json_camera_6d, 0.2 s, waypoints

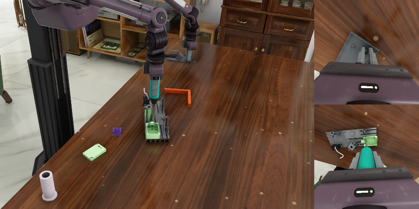R -10 -57 1288, -4 84 54, 9 54 -83, 36. L 189 -284 2028, -5 84 54, 33 53 -78, 11. Base. Camera 873, 4 -84 -54
{"right": {"position": [-0.010, -0.057, 1.288], "rotation": [0.995, -0.020, 0.098, 0.093, 0.542, -0.835], "gripper": 0.036}, "left": {"position": [0.189, -0.284, 2.028], "rotation": [0.943, -0.142, 0.301, 0.330, 0.526, -0.784], "gripper": 0.011}, "base": [0.000, 0.000, 0.000]}

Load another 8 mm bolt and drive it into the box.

{"right": {"position": [-0.010, -0.058, 1.287], "rotation": [0.995, -0.020, 0.098, 0.093, 0.542, -0.835], "gripper": 0.026}, "left": {"position": [0.181, -0.293, 2.031], "rotation": [0.943, -0.143, 0.301, 0.330, 0.526, -0.784], "gripper": 0.009}, "base": [0.000, 0.000, 0.000]}
